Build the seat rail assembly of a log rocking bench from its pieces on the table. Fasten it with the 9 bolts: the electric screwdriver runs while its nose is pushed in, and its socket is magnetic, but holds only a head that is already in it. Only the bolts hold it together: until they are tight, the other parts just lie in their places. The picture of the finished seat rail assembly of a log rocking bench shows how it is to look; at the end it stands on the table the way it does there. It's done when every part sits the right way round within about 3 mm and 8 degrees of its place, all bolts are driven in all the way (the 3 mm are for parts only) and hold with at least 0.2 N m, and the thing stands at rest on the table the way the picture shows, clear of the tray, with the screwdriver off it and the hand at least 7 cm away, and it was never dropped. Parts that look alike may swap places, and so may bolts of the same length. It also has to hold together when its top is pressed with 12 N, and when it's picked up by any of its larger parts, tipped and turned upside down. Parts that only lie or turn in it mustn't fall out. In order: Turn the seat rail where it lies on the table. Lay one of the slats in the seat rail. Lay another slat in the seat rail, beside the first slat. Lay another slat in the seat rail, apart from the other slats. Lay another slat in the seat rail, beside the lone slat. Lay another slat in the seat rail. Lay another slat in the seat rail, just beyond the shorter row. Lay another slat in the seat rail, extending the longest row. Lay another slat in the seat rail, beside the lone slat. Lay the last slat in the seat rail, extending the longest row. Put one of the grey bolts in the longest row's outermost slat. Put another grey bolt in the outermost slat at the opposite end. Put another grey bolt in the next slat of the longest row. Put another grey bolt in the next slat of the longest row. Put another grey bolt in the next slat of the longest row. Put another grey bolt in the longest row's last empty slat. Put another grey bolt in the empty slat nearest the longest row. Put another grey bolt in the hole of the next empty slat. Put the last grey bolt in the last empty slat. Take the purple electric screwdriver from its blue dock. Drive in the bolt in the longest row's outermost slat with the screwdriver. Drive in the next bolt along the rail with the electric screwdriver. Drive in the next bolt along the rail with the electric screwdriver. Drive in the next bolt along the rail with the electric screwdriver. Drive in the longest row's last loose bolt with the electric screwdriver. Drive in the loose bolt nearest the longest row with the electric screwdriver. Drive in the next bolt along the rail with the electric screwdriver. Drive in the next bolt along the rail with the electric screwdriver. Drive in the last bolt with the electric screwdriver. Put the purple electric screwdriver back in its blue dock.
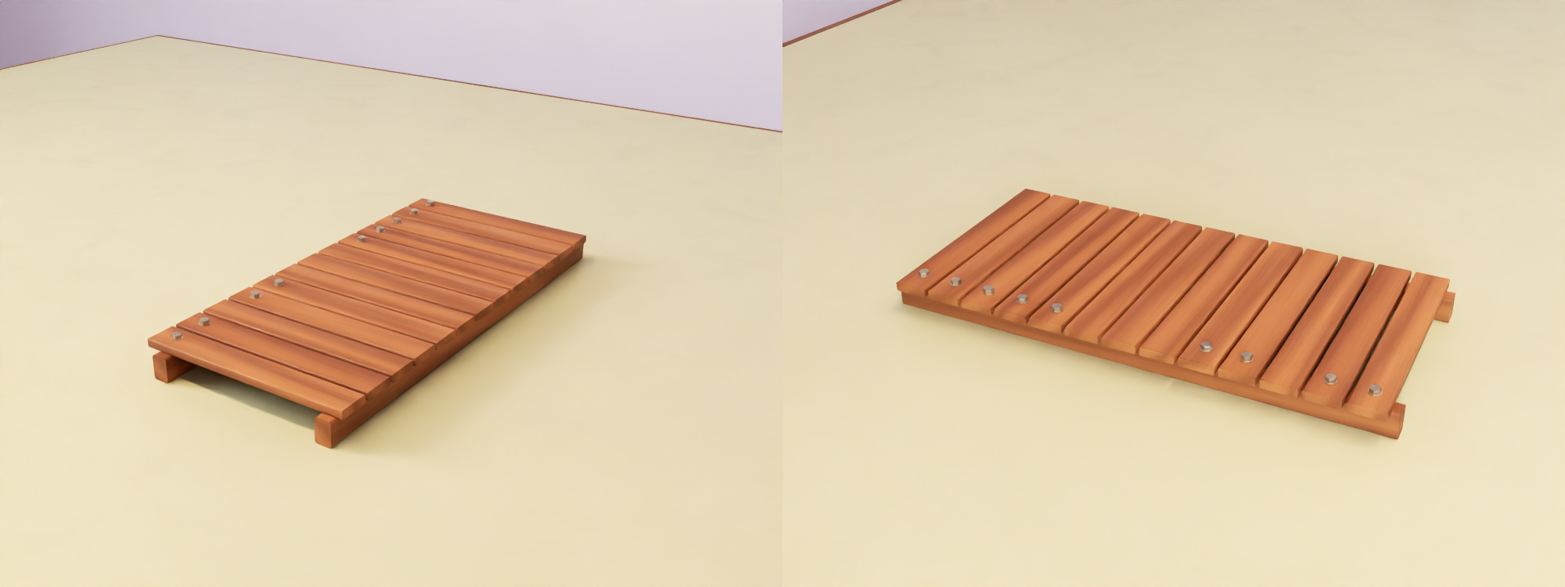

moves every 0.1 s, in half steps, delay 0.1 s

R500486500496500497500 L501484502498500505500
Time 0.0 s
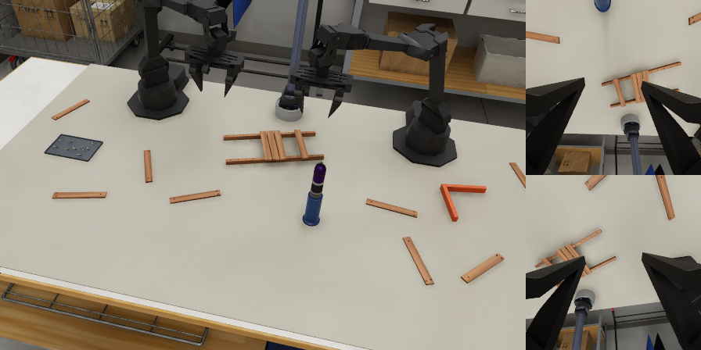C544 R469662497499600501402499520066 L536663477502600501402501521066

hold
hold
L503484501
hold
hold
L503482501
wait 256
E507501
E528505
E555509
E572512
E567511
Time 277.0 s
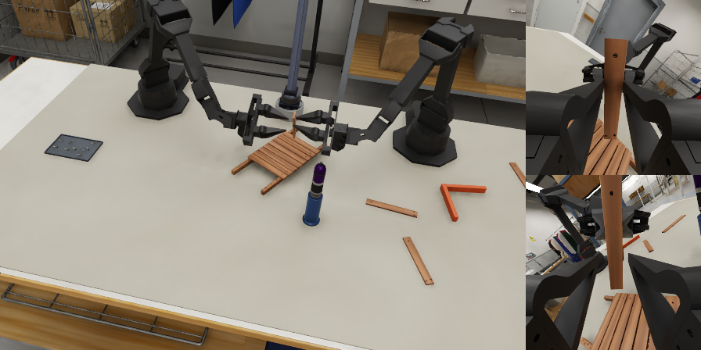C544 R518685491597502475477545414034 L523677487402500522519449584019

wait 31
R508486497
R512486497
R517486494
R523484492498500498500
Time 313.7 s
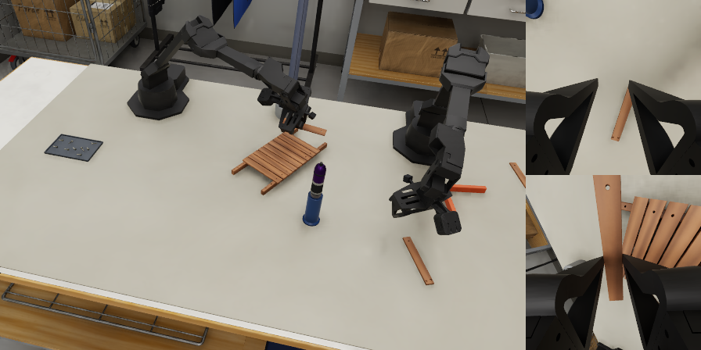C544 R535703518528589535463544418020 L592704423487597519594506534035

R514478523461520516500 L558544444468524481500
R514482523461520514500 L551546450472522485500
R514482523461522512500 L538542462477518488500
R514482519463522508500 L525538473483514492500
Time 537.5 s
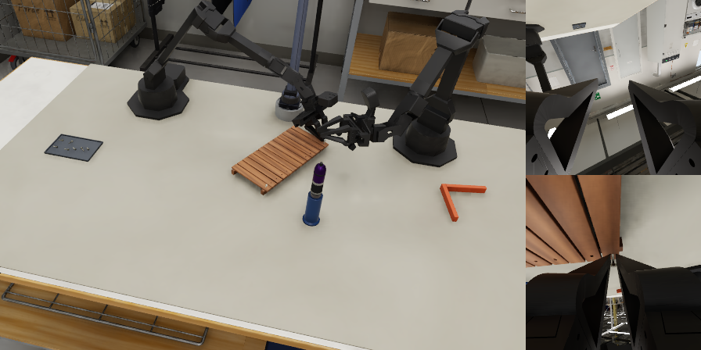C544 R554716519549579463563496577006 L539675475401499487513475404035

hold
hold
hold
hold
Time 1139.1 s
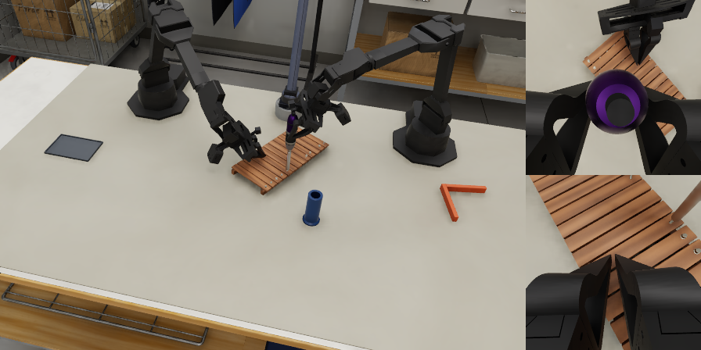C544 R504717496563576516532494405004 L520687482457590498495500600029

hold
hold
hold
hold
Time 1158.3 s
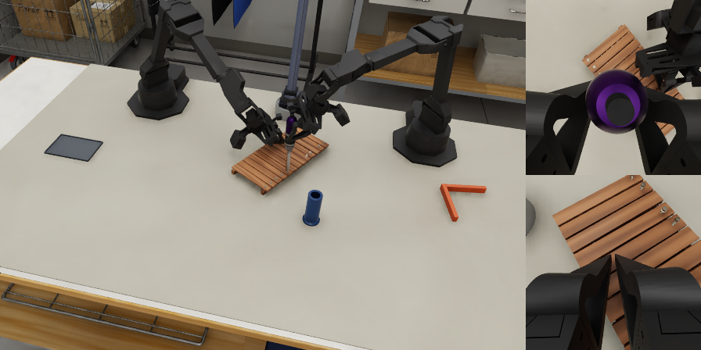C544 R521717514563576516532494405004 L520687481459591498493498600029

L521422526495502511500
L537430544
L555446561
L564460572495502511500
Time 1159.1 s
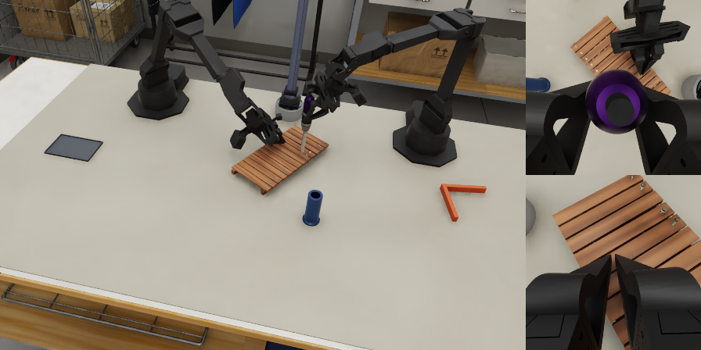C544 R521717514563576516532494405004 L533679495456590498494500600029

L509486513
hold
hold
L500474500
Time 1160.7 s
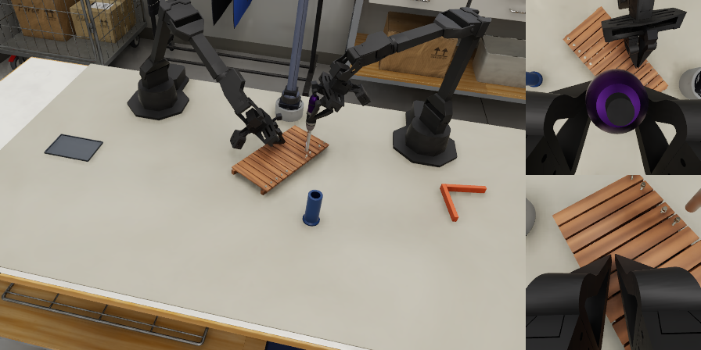C544 R521717514563576516532494405004 L536682498457590498494500600029

hold
hold
hold
hold
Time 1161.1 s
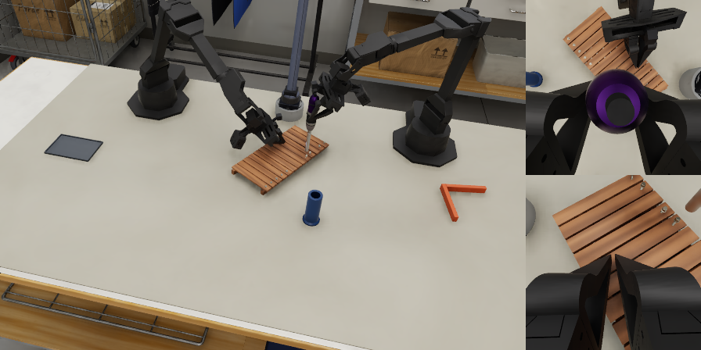C544 R521717514563576516532494405004 L536682498457590498494500600029

hold
hold
hold
hold
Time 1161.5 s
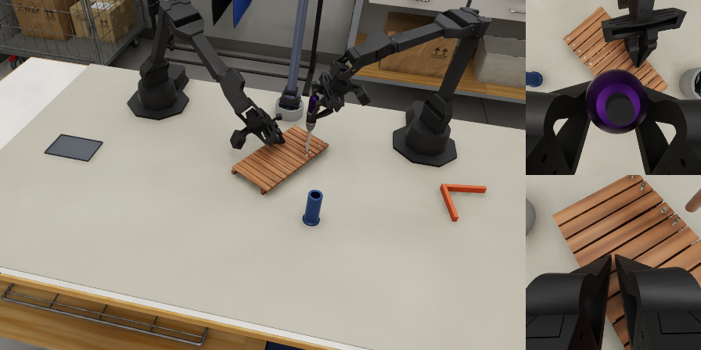C544 R521717514563576516532494405004 L536682498457590498494500600029

hold
hold
hold
hold
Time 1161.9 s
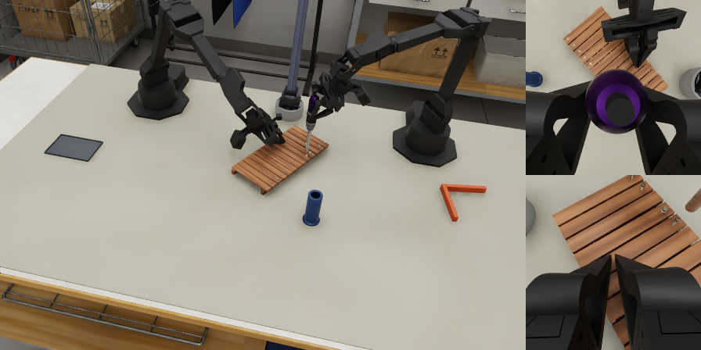C544 R521717514563576516532494405004 L536682498457590497494500600029

hold
hold
hold
hold
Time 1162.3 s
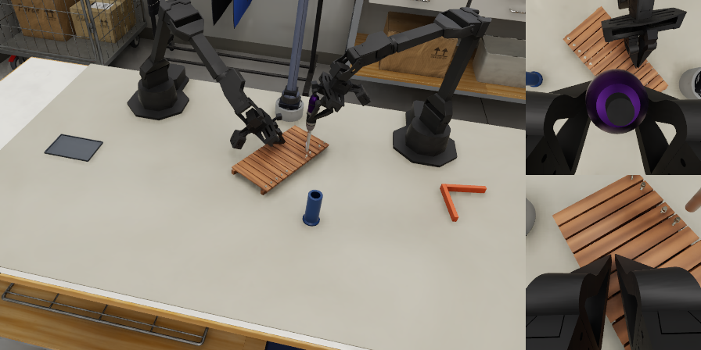C544 R521717514563576516532494405004 L536682498457590497494500600029

hold
hold
hold
hold
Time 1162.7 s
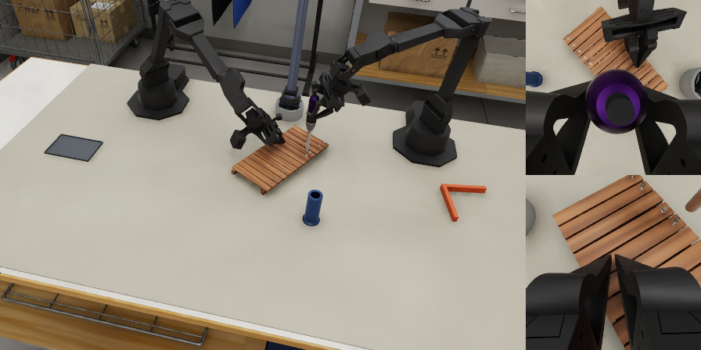C544 R521717514563576516532494405004 L536682498457590497494500600029

hold
hold
hold
hold
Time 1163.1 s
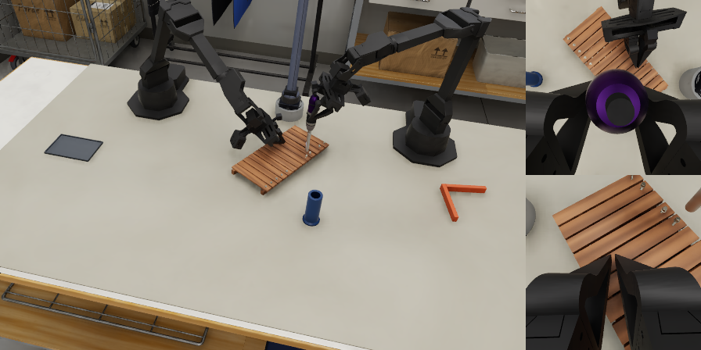C544 R521717514563576516532494405004 L536682498457590497494500600029

hold
hold
hold
hold
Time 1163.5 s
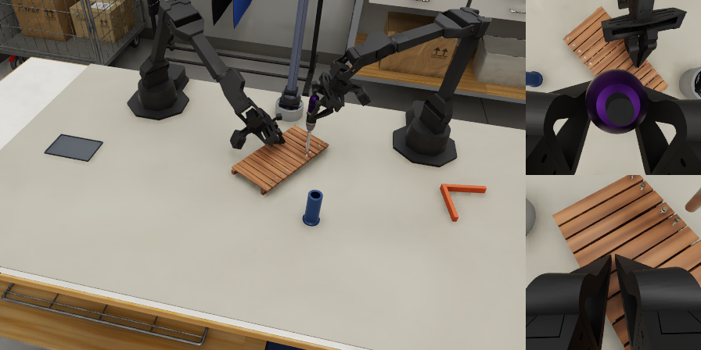C544 R521717514563576516532494405004 L536682498457590497494500600029

hold
hold
hold
hold
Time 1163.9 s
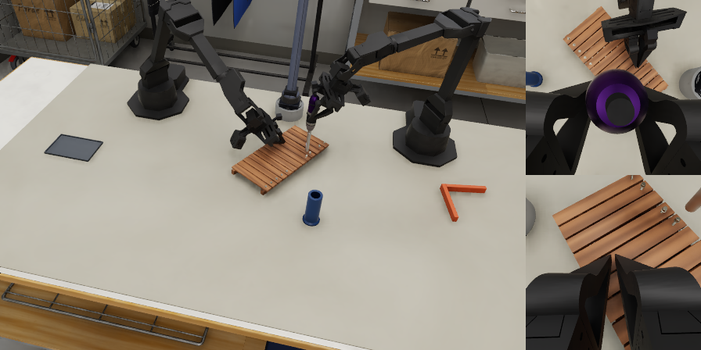C544 R521717514563576516532494405004 L536682498457590497494500600029

hold
hold
hold
hold
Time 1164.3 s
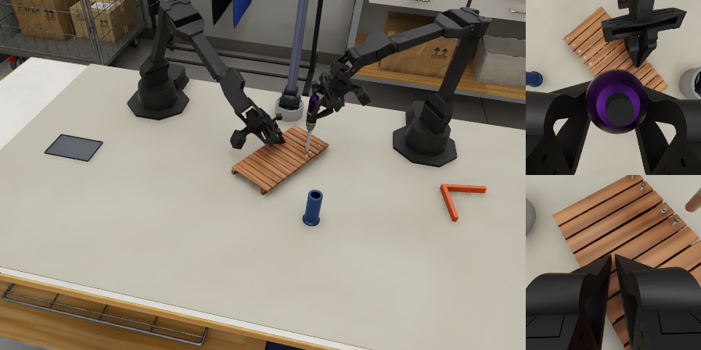C544 R521717514563576516532494405004 L536682498457590497494500600029

hold
hold
hold
L496474500
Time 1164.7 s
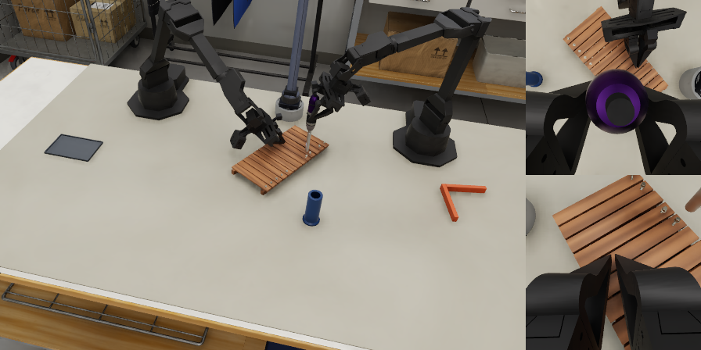C544 R521717514563576516532494405004 L536682498457590497494500600029

L496484500499500506500
L496496500498502504500
L498504500
L500510500
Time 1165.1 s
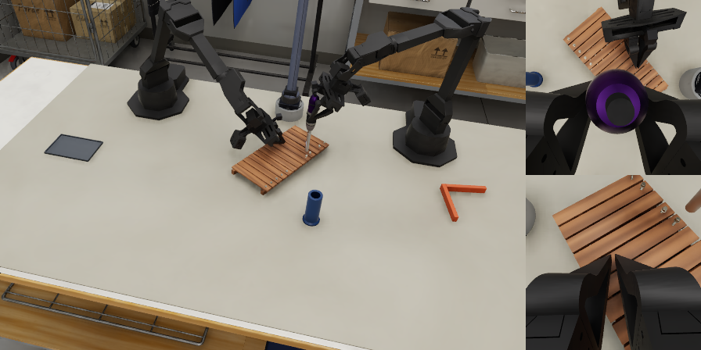C544 R521717514563576516532494405004 L536682498456590497494500600029

L498510500
L496510500
L496508500500498502500
L498506500
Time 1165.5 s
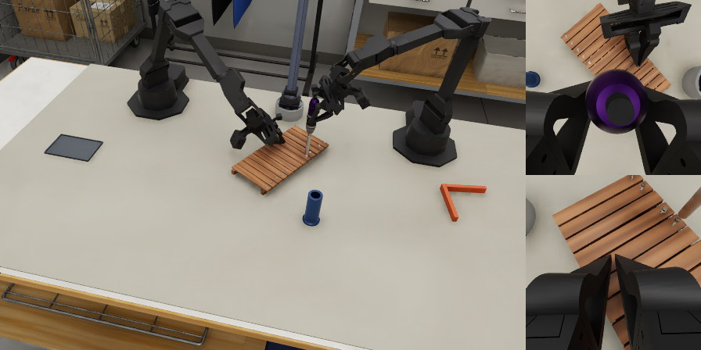C544 R521717514563576516532494405004 L536685499456590497495500600029

L498500498
L497494494498500502500
L497492492
L497492492496500502500
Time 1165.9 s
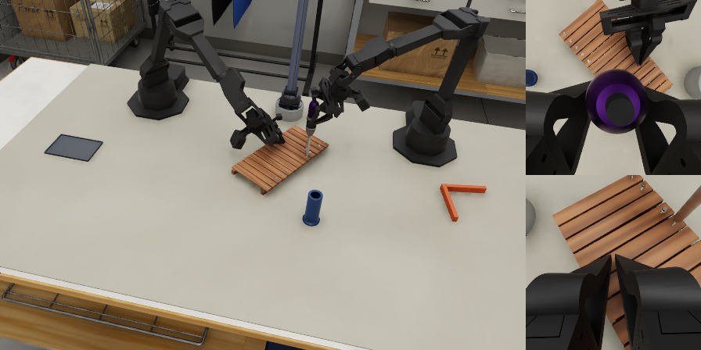C544 R521717514563576516532494405004 L536687499457590498494500600029

L495492494
L492494499498500502500
L492494503500500504500
L490494505502500504500
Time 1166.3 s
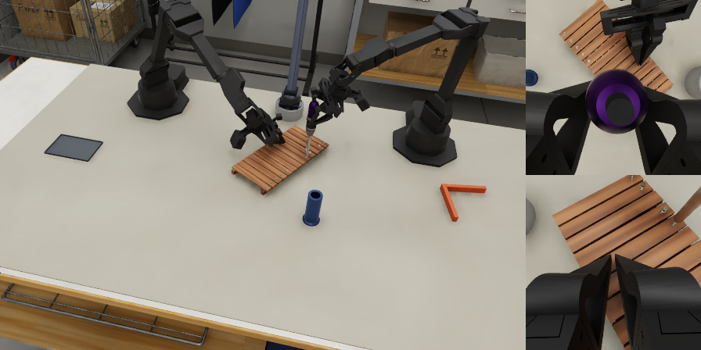C544 R521717514563576516532494405004 L536687498457590497494500600029

L491494507
L493494507502500504500
L496492504502500502500
L500494500
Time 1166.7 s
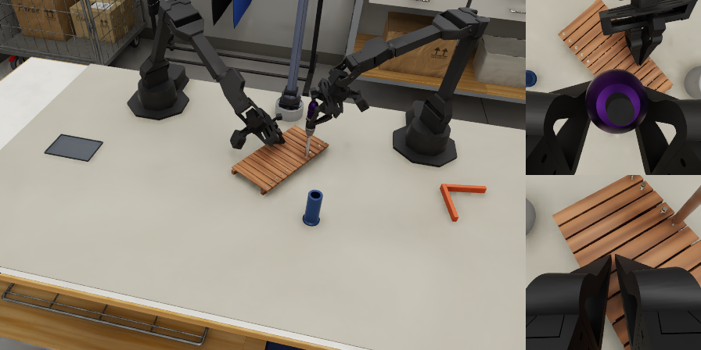C544 R521717514563576516532494405004 L536687499457590498495500600029

L500492498500500500500
L502492496498500500500
L501492494
L499492492496500500500
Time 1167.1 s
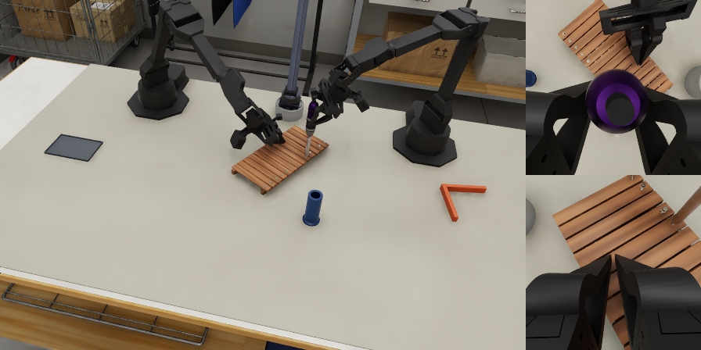C544 R521717514563576516532494405004 L536687498457590498495500600029

L498490496
L496490500498500502500
L494490501
L494490503500500504500
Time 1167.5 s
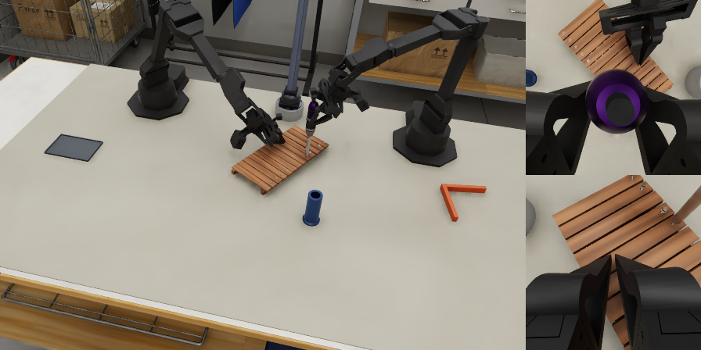C544 R521717514563576516532494405004 L536687499457590497495500600029

hold
hold
hold
hold
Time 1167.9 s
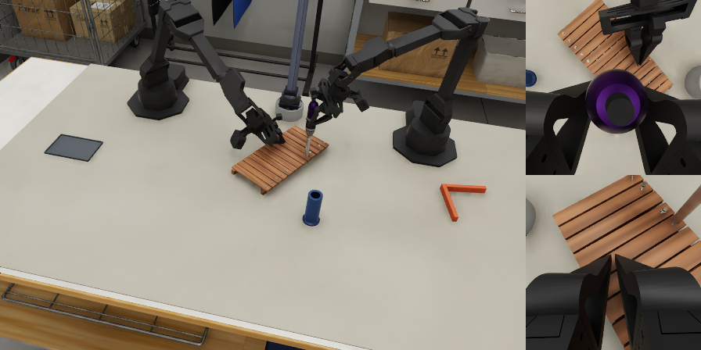C544 R521717514563576516532494405004 L536687499457590498495500600029

hold
hold
hold
hold
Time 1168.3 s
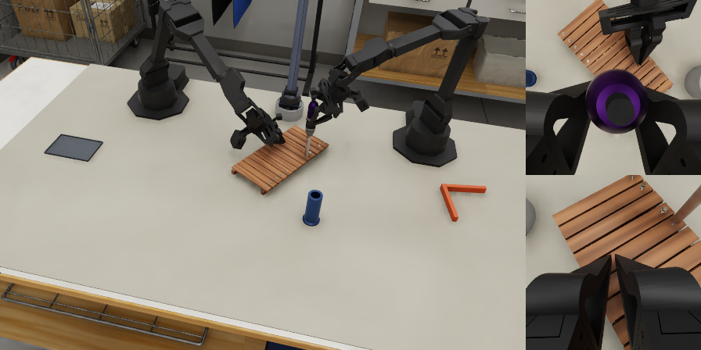C544 R521717514563576516532494405004 L536687499457590498495500600029

hold
hold
hold
hold
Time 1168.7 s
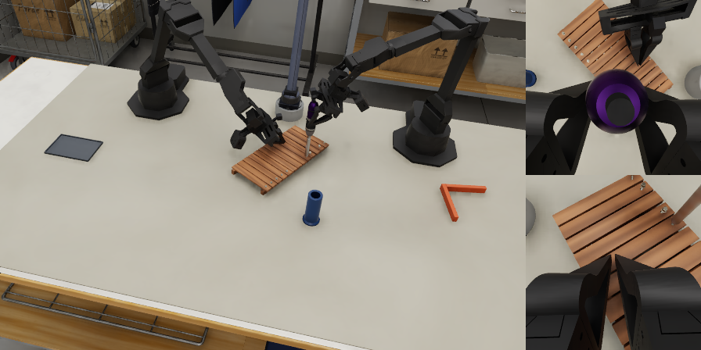C544 R521717514563576516532494405004 L536687499457590498495500600029

hold
hold
hold
hold
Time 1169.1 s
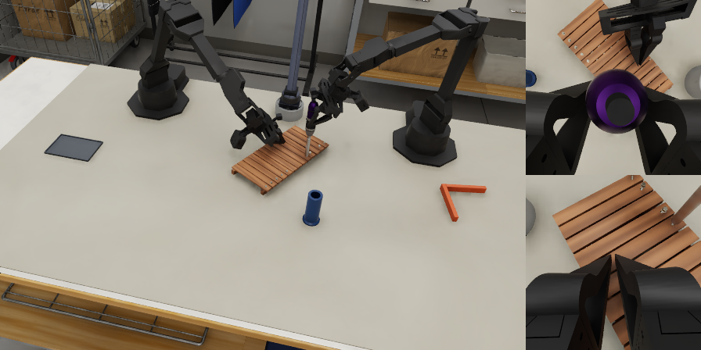C544 R521717514563576516532494405004 L536687499457590498495500600029

hold
hold
hold
hold
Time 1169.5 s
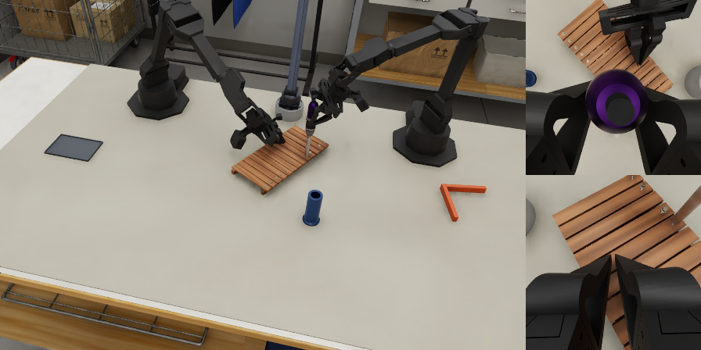C544 R521717514563576516532494405004 L536687499457590498495500600029

hold
hold
hold
hold
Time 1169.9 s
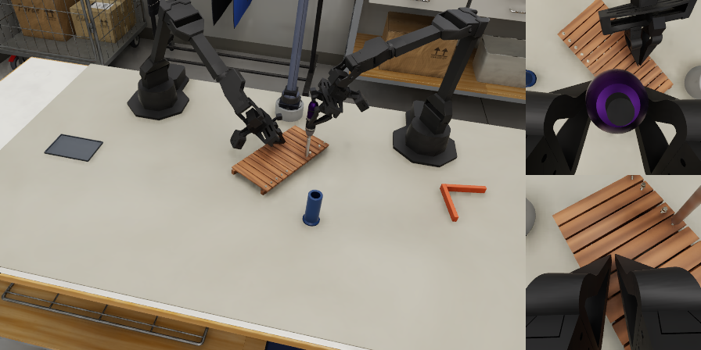C544 R521717514563576516532494405004 L536687499457590498495500600029

hold
hold
hold
hold
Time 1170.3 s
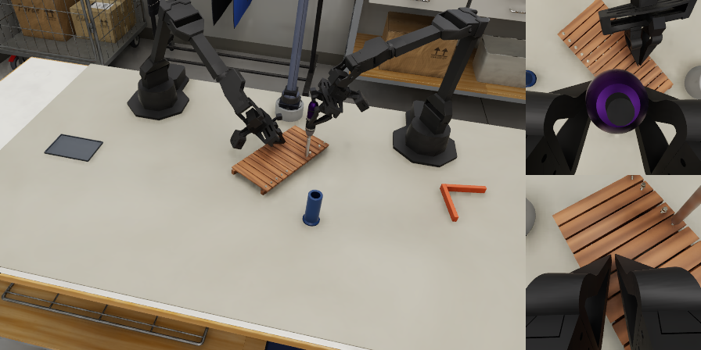C544 R521717514563576516532494405004 L536687499457590498495500600029

hold
hold
hold
hold
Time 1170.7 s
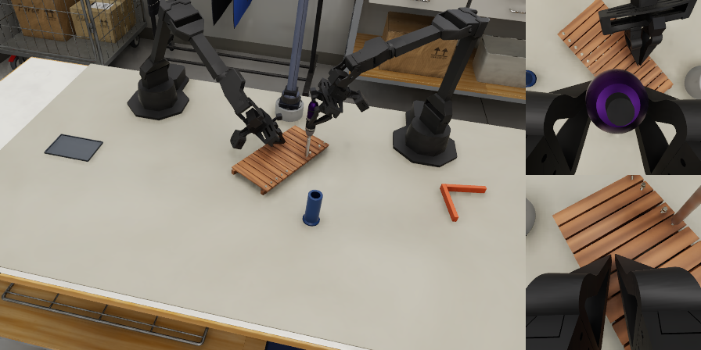C544 R521717514563576516532494405004 L536687499457590498495500600029

hold
hold
hold
hold
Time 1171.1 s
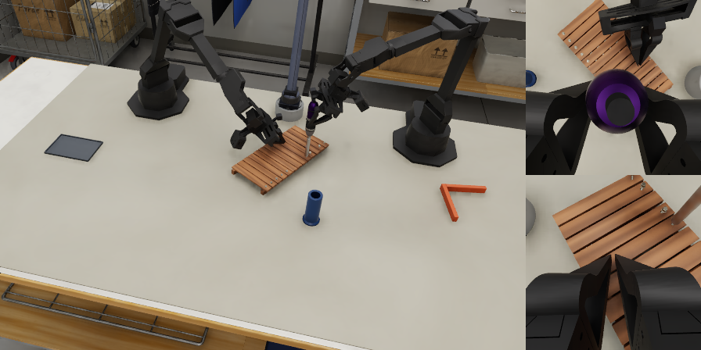C544 R521717514563576516532494405004 L536687499457590498495500600029

hold
hold
hold
hold
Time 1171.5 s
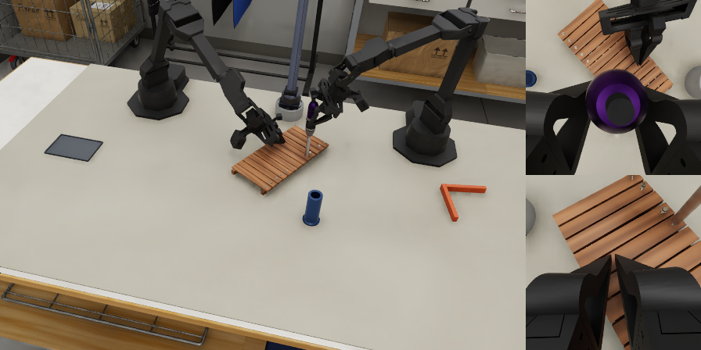C544 R521717514563576516532494405004 L536687499457590498495500600029

hold
hold
hold
hold
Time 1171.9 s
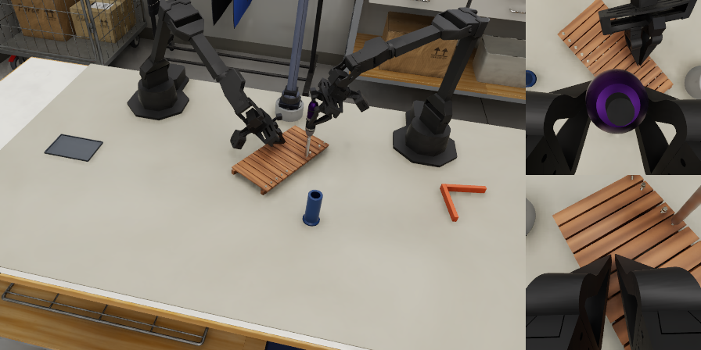C544 R521717514563576516532494405004 L536687499457590498495500600029

hold
hold
hold
hold
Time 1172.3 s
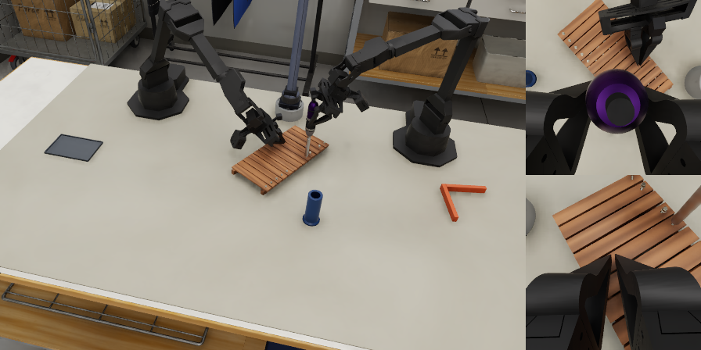C544 R521717514563576516532494405004 L536687499457590498495500600029

hold
hold
hold
hold
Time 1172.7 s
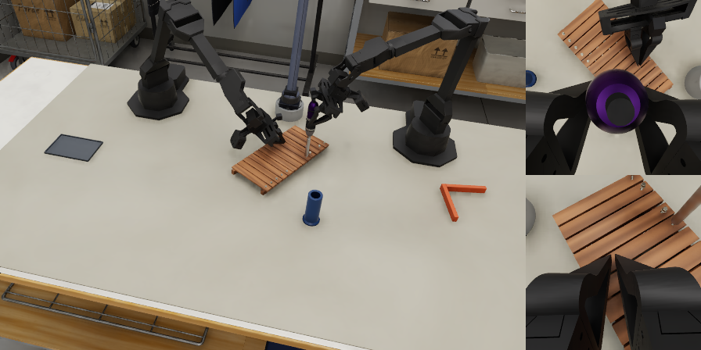C544 R521717514563576516532494405004 L536687499457590498495500600029

R496506500500498502500 L496492500500500502500
R508474495496498496500 L496496500
R517452494495500492500 L498502500500500500500
R522442498 L500506500500500498500
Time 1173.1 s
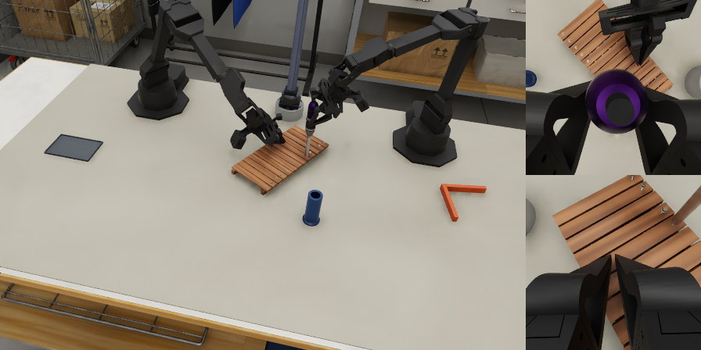C544 R521717514563576516532494405004 L536687499457590498495500600029

R529444505 L500510498
R532460515495500492500
R528478521495498494500
R524490520498500496500
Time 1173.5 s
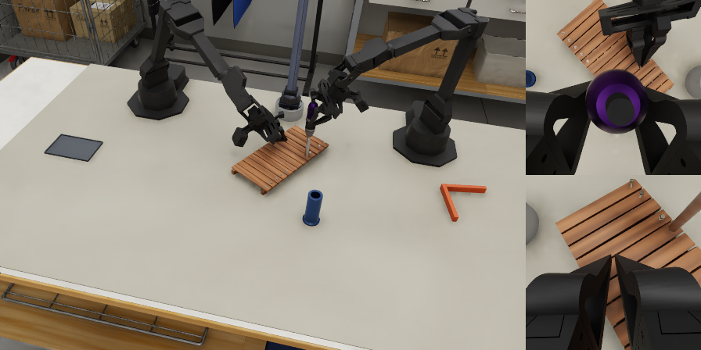C544 R523715515563576517532494405004 L536688499458591498495500600029

R516498516 L502508498
R509502509
R503506506
R498508502500500500500
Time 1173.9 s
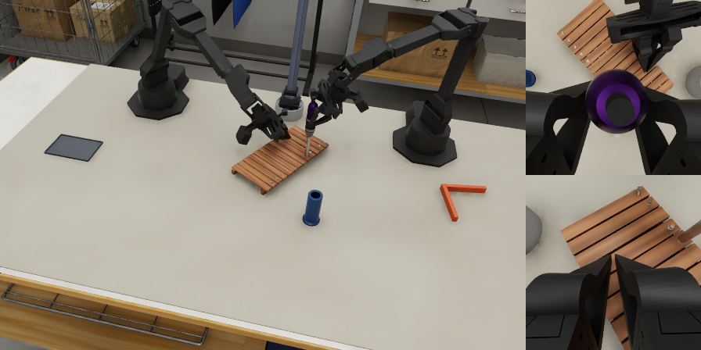C544 R525716518564575516532494405004 L536688499458591498495500600029

R498510502500500502500 L500508500500500498500
R496514502500500504500
R496518502500498504500
R494522503501498506500
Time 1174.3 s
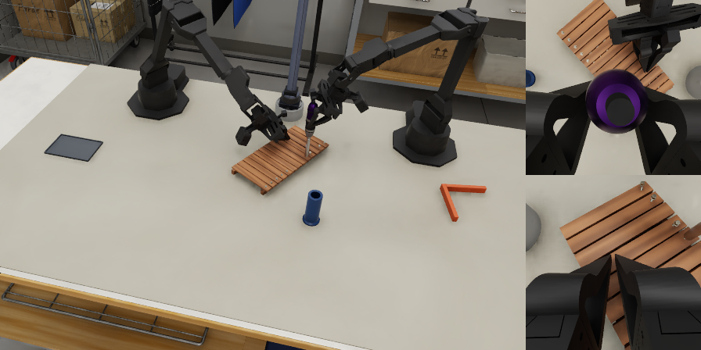C544 R525717518563575516532494405004 L536688499458591498495500600029

R492524505
hold
hold
L498506500
